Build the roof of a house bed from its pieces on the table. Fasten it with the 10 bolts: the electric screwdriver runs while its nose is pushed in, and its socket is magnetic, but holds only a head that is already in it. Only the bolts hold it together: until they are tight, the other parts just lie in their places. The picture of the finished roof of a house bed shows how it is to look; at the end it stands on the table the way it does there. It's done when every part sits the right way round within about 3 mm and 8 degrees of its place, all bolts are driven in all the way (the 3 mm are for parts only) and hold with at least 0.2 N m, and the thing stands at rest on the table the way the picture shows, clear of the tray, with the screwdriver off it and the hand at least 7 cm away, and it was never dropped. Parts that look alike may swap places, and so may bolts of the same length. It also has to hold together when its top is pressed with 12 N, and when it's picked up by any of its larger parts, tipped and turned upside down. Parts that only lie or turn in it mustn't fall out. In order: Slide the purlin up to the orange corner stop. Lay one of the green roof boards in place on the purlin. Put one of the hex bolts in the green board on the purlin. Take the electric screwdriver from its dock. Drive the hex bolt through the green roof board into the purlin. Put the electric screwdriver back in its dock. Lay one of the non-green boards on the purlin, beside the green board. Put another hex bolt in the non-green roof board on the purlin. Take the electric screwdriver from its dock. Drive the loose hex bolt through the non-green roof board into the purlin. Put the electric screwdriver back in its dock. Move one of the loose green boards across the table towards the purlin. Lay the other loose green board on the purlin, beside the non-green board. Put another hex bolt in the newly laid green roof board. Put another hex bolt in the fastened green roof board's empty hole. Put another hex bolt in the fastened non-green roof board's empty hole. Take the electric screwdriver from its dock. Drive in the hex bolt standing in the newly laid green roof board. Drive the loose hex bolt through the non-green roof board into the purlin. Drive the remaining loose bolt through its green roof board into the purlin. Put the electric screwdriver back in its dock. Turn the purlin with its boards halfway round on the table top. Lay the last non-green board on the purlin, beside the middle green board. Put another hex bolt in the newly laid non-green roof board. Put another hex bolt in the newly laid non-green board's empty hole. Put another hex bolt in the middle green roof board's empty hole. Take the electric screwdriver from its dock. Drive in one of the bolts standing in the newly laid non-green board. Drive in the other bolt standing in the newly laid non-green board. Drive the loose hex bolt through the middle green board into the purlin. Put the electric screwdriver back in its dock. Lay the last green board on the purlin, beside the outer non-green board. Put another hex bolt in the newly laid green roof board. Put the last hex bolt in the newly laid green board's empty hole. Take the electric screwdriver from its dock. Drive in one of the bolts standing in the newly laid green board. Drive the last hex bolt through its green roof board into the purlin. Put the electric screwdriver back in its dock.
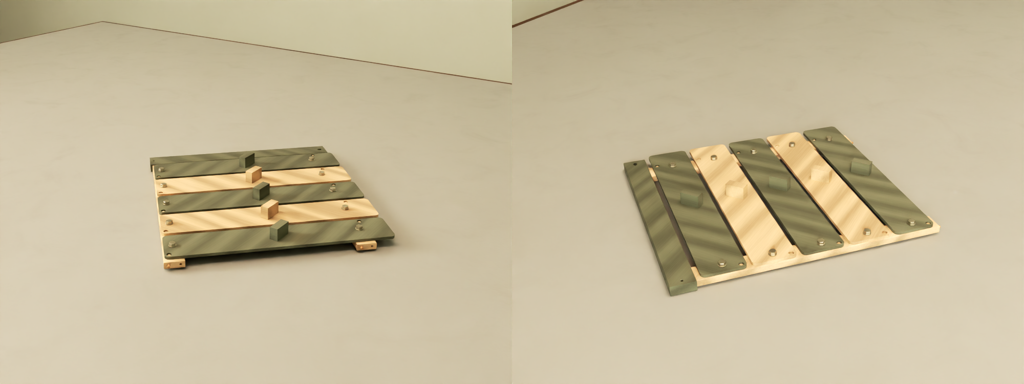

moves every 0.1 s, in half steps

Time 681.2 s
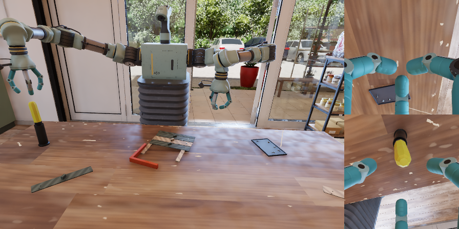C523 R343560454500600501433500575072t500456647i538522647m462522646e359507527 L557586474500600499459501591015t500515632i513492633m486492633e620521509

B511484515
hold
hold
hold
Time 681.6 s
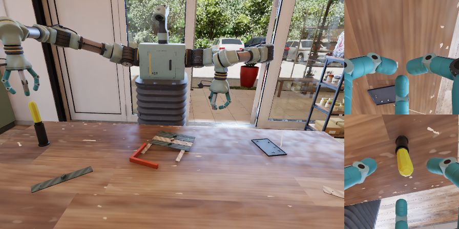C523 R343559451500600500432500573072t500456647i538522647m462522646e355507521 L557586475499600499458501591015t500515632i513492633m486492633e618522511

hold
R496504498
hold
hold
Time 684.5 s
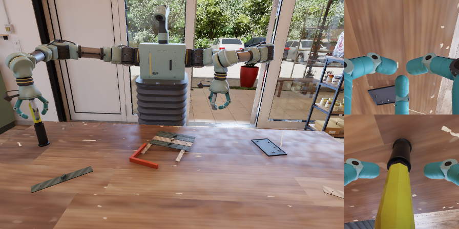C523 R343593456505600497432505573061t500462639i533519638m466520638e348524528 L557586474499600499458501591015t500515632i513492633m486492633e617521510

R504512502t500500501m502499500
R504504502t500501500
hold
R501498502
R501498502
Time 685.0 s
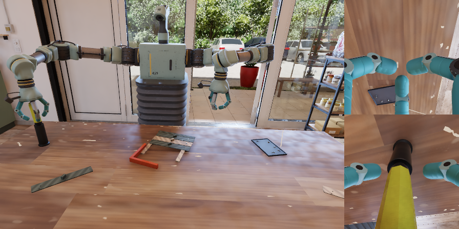C523 R343595456505600497432505573058t500464639i532519638m468519638e348525528 L557586474499600499458501591015t500515632i513492633m486492633e618521510

hold
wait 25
R501498502
R503502501502500499500
R503502498503500498500
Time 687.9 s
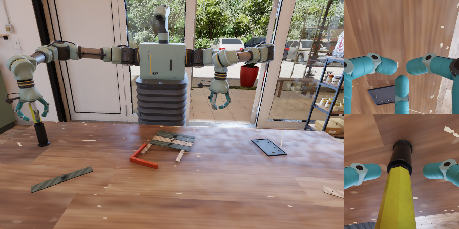C523 R343595456505600497432505573058t500464639i532519638m468519638e348525528 L557586474499600499458501591015t500515632i513492633m486492633e618521510

R505502497506500498500
R505500497
R503500498503500498500
R503498501502500499500
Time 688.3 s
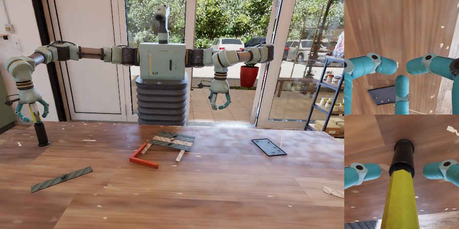C523 R344596455507600501432504574058t500464639i532519638m468519638e349525525 L557586474499600499458501591015t500515632i513492633m486492633e618521510

hold
hold
R501498502
hold
hold
R502498503
R502498503
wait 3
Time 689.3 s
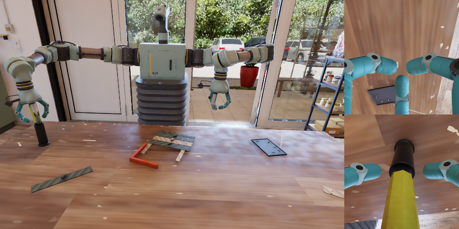C523 R344596455507600501432504574058t500464639i532519638m468519638e350525524 L557586474499600499458501591015t500515632i513492633m486492633e618521510

Re499524496
hold
R499500503
R501498502
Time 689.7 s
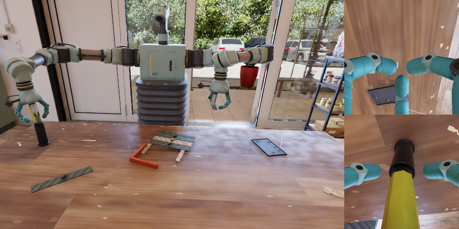C523 R344597455507600501432504574058t500464639i532519638m468519638e349528525 L557586474499600499458501591015t500515632i513492633m486492633e618522510

hold
hold
R501498502
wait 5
Re501510494
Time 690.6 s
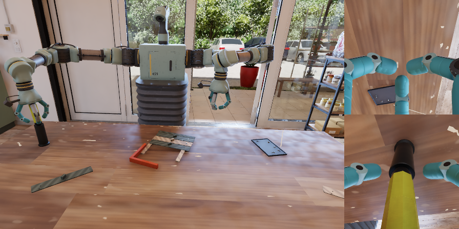C523 R344597455507600501432504574058t500464639i532519638m468519638e349528525 L557586474499600499458501591015t500515632i513492633m486492633e618522510

hold
R502500503
R502502503
hold
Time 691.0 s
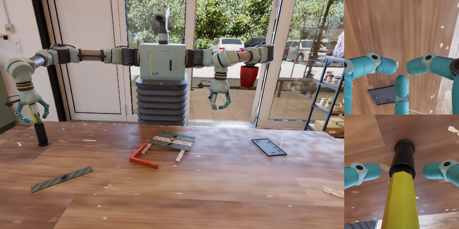C523 R344597455507600501432504574058t500464639i532519638m468519638e349529525 L557586474499600499458501591015t500515632i513492633m486492633e617522510

R501500502
hold
hold
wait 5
Re501510494
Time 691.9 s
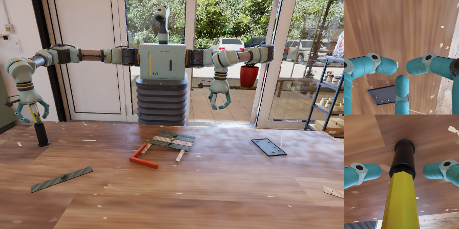C523 R344597455506600501432504574058t500464639i532519638m468519638e349529525 L557586474499600499458501591015t500515632i513492633m486492633e617522510

hold
hold
hold
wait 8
R501498504502500499500
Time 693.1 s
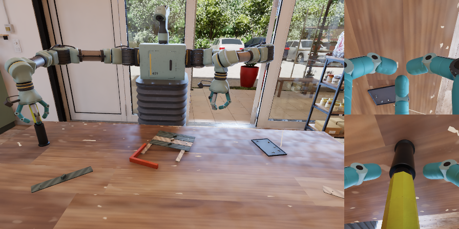C523 R344597455506600501432504574058t500464639i532519638m468519638e349530525 L557586474499600499458501591015t500515632i513492633m486492633e617522510

R501498504503500501500
hold
hold
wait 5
Rt500504496i493496494m507496494
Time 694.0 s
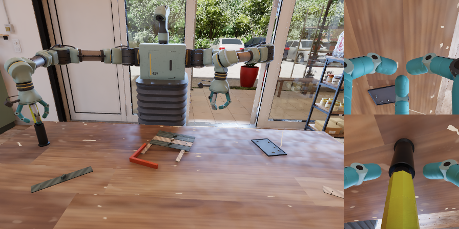C523 R344597456506600502432503574058t500464639i532519638m468519638e349530524 L557586474499600499458501591015t500515632i513492633m486492633e617522510

Rt500511493i489494494m511494494
Ri490494495m510494495
Rt500507497i492495498m508495498
hold
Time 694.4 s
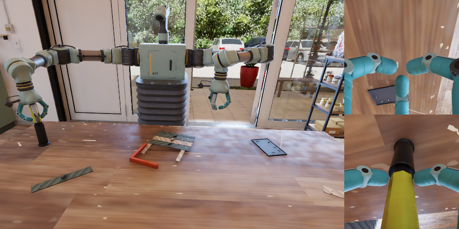C523 R344597456506600502432503574032t500475632i521512632m480512632e349530524 L557586474499600499458501591015t500515632i513492633m486492633e617522510

Rt500502500i496497500m504497500
Rt500503500i496498500m499500500
Rt500506500i500500501
Rt500503499i497499498m503498498
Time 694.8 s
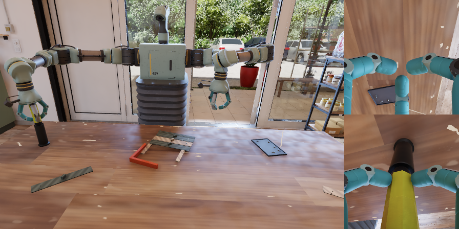C523 R344597456506600502432503574028t500478632i518511633m480512633e349530524 L557586474499600499458501591015t500515632i513492633m486492633e617522510

Rt500505497i493496495m509495495
Rt500508495i487492491m514492492
Rt500509495i486492491m515492491
R501498502i487492491
Rt500509495m513492491
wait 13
Rm514493491
hold
hold
hold
Ri488492492
hold
hold
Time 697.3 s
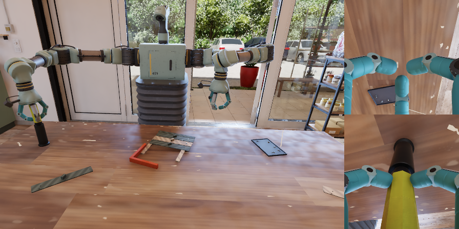C523 R344597456506600502432503574025t500480632i517510632m482511632e349530524 L557586474499600499458501591015t500515632i513492633m486492633e617522510

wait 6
R501492502
R499484503
R498468501
R498452501
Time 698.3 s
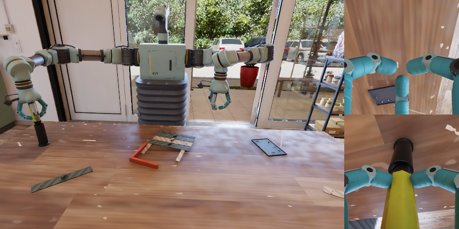C523 R343594456506600502432503574025t500480632i518510632m482511632e349529525 L557586474499600499458501591015t500515632i513492633m486492633e617522510

R498434501500500500500m513492491
R497426502
R498420501
R500420500
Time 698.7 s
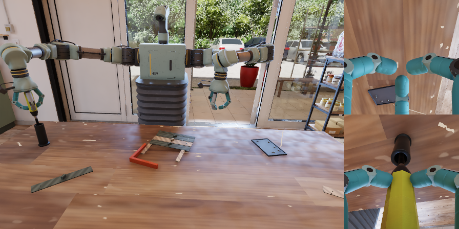C523 R342581455506600502432503574025t500480632i518510632m482511632e349524525 L557586474499600499458501591015t500515632i513492633m486492633e618522510

R502420499
R500422500
R507430500
R518440498
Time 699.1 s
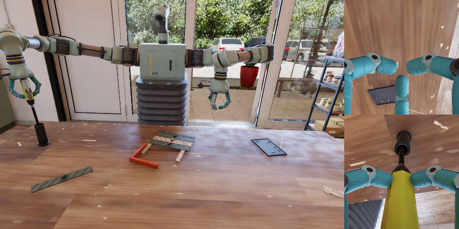C523 R343568455507600502432503574025t500480632i518510632m482511632e351518523 L557586474499600499458501591015t500515632i513492633m486492633e618522510

R542462494
R564484491
R586504488499500503500
R600518483
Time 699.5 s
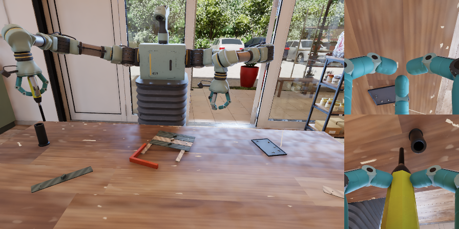C523 R355566452505600502432502574025t500480632i518510632m482511632e352516522 L557586474499600499458501591015t500515632i513492633m486492633e618522510

R606524481
R607524480498500501500
R606522481498500501500
R604522482
